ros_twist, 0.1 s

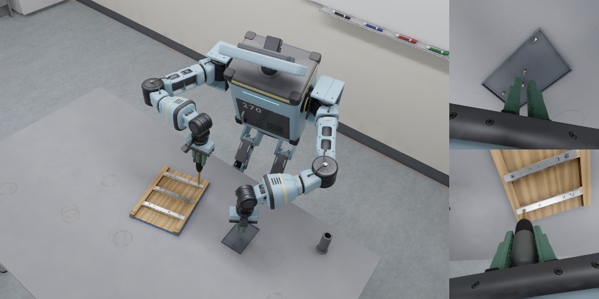R 454 -124 948, -1 0 -100, 0 -100 0, 31. L 578 149 807, 0 -1 -100, -47 88 0, 12. Base. Camera 1515 462 2212, -65 -29 -70, -47 88 7

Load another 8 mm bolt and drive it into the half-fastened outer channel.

right_twist: {linear: {x: 0.001, y: -0.004, z: -0.009}, angular: {x: 0.00, y: 0.00, z: 0.00}}
right_gripper: {position: 0.000}
left_twist: {linear: {x: 0.000, y: 0.000, z: 0.000}, angular: {x: 0.00, y: 0.00, z: 0.00}}
left_gripper: {position: 0.012}
cmd_vel: {linear: {x: 0.000, y: 0.000}, angular: {z: 0.00}}
